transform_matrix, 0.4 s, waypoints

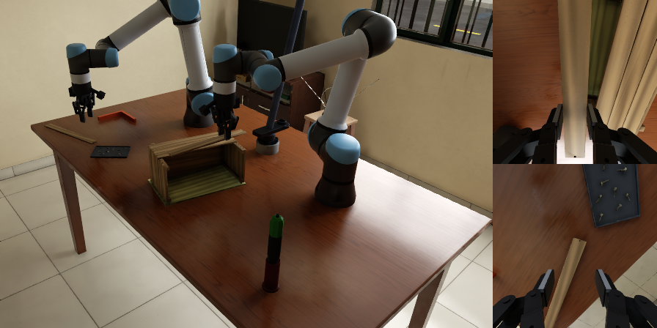R 566 -535 885, -1 0 -100, 81 59 0, 55. L 343 114 991, -1 1 -100, -6 -100 -1, 30. Camera 1224 1163 1638, -60 -63 -49, -74 67 4
right matrix: -0.592 0.806 -0.007 0.566 0.806 0.592 0.003 -0.535 0.007 -0.004 -1.000 0.885; gripper: 0.055
left matrix: 0.998 -0.056 -0.011 0.343 -0.056 -0.998 0.013 0.114 -0.012 -0.013 -1.000 0.991; gripper: 0.030

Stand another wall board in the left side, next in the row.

right matrix: -0.327 0.945 -0.007 0.585 0.945 0.327 -0.001 -0.581 0.002 -0.007 -1.000 0.857
left matrix: 0.978 -0.207 -0.005 0.343 -0.207 -0.978 0.008 0.085 -0.006 -0.007 -1.000 0.967; gripper: 0.022
